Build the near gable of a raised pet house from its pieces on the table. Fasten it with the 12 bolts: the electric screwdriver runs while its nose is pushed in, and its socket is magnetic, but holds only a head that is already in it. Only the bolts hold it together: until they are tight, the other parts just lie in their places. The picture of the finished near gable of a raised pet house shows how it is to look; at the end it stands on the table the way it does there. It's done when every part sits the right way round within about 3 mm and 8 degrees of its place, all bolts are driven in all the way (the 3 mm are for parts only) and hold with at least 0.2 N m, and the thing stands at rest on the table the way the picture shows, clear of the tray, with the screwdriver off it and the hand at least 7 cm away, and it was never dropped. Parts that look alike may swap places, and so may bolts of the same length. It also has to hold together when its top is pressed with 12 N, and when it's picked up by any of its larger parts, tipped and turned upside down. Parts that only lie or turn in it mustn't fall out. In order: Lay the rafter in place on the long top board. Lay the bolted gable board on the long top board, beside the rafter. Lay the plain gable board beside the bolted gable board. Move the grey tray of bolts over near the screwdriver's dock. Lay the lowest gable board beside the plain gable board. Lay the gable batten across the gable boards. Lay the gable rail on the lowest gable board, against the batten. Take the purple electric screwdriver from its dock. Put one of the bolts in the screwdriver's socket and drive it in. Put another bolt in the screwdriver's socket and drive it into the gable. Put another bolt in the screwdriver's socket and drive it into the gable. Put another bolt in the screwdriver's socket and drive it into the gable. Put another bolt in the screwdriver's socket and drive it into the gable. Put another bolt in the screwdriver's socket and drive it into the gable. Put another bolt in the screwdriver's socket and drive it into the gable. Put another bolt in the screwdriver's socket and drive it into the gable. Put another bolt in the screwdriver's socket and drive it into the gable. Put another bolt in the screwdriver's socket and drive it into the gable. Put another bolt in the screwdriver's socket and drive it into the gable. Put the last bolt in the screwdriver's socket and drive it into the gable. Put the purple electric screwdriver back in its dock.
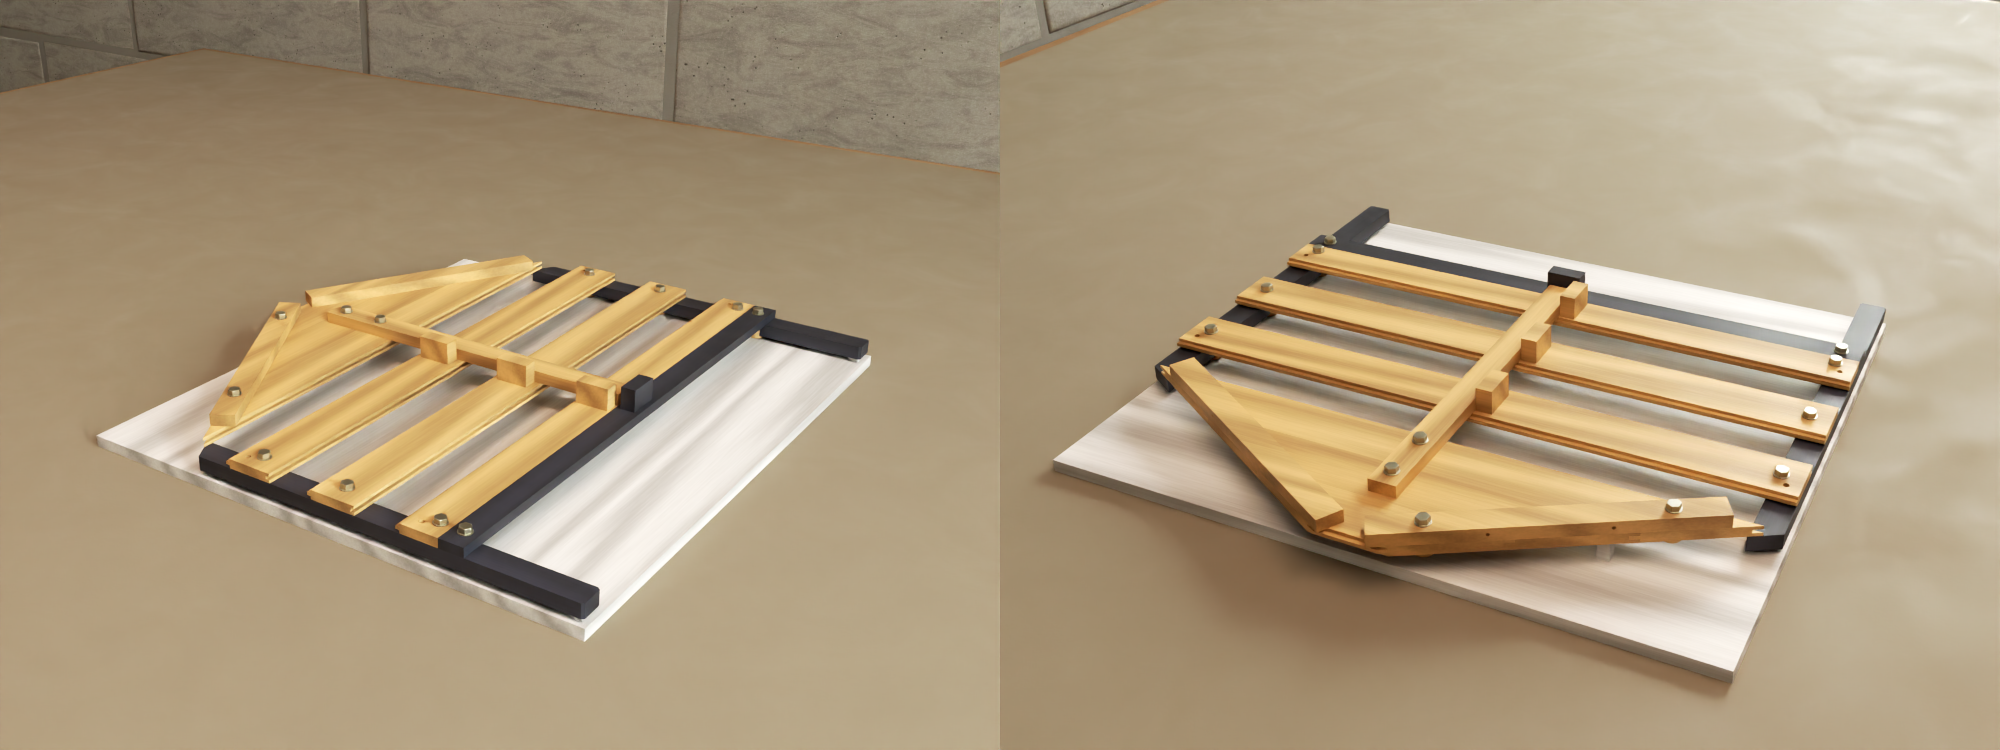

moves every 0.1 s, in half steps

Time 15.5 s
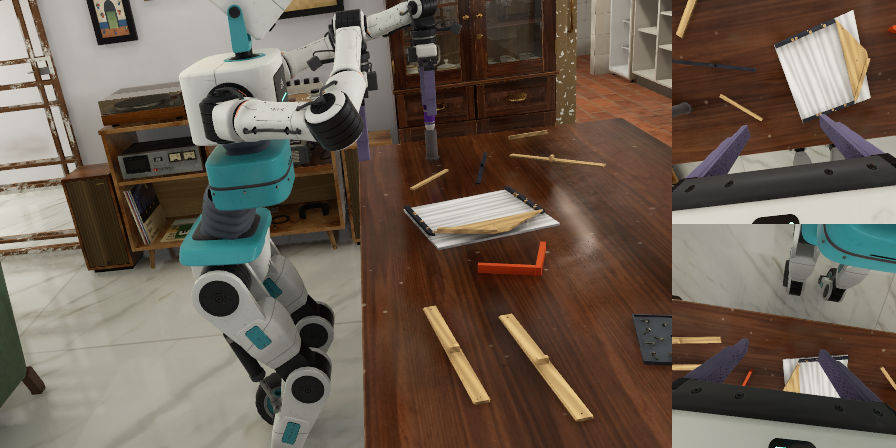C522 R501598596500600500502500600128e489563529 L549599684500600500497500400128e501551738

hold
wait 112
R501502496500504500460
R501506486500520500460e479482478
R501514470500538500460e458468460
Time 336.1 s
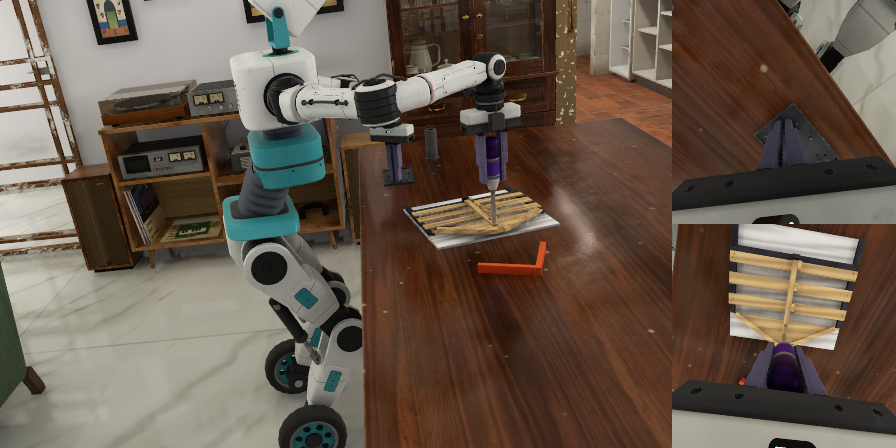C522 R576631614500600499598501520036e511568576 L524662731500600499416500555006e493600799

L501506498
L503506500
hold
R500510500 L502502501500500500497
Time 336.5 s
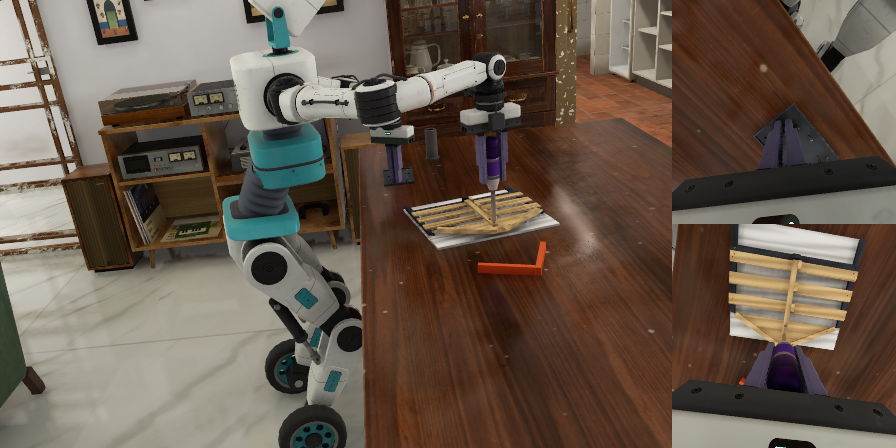C522 R576631614500600499598501520036e511568576 L525663731500600499416500555006e493600798

hold
hold
L501500498
hold
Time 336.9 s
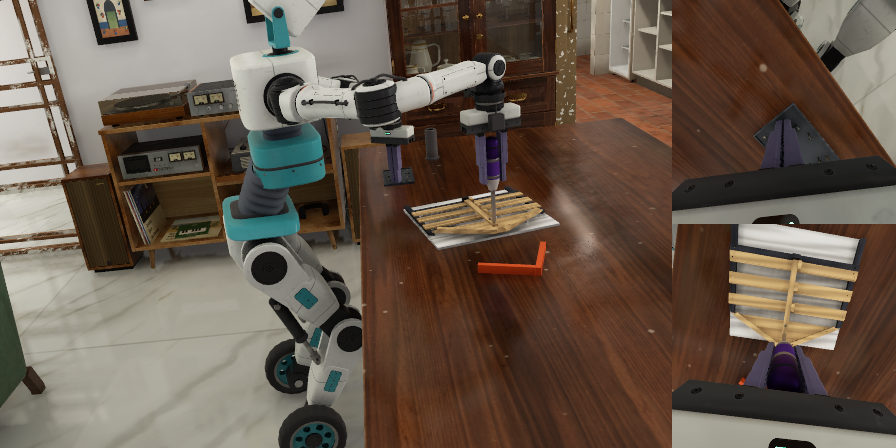C522 R576631614500600499598500520036e511568576 L525663731500600499416500555002e493600799

hold
L500500500500500500497
hold
hold
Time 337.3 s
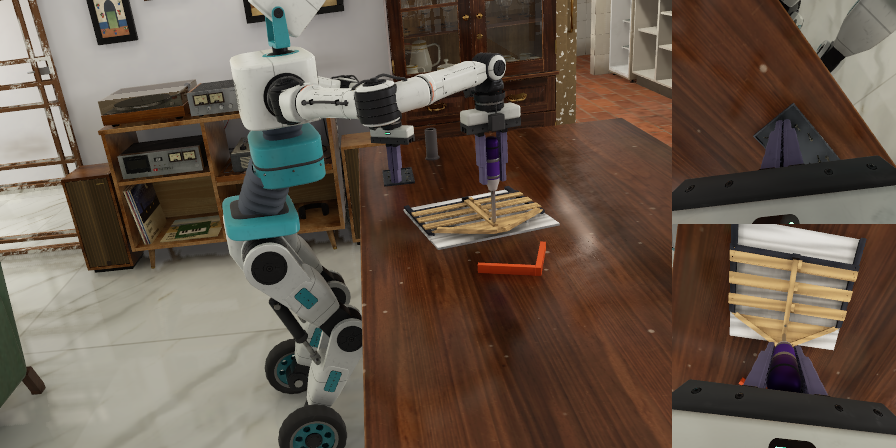C522 R576631614500600499598500520036e511568576 L525663731500600499416500555002e493600798

hold
hold
hold
R500510500
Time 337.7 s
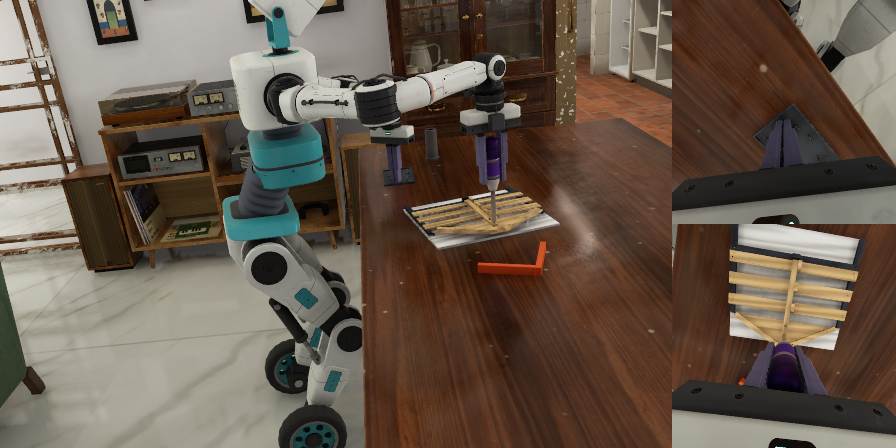C522 R576631614500600499598500520036e511568576 L525663731500600499416500555002e493600799

L501486498
L501470498500502500500
R499510502 L504464498503510500500
L507470498505522497500
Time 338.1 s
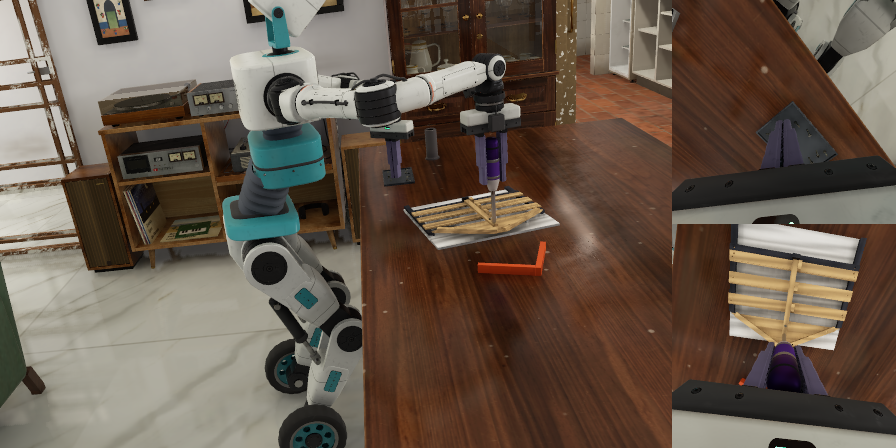C522 R576631614500600499598500520036e511568576 L525658731500600500418500557002e494598798

R500510500 L517478498508548494500
L523486498512572489500
L528488497510586485500
R500510500 L532488495507590482500
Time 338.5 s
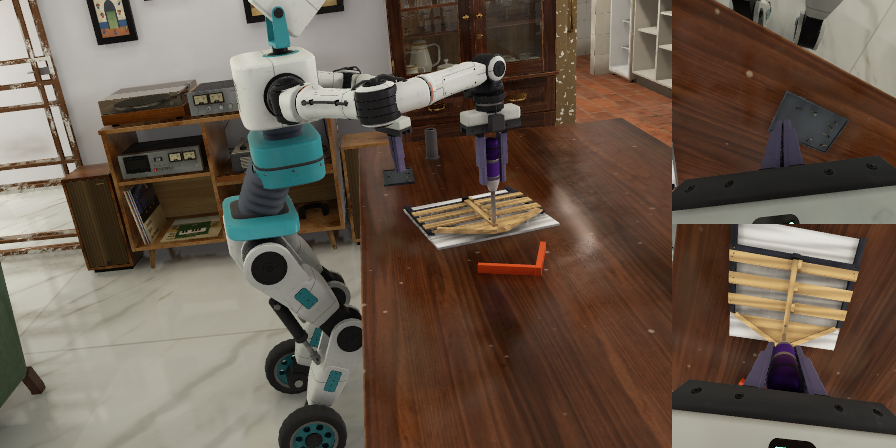C522 R576631614500600499598500520036e511568576 L529654730510599505455500589002e497593797

L533488494504592480500
L533488491501592480500
L530488488498592480500
L529488487495592481500e469482542
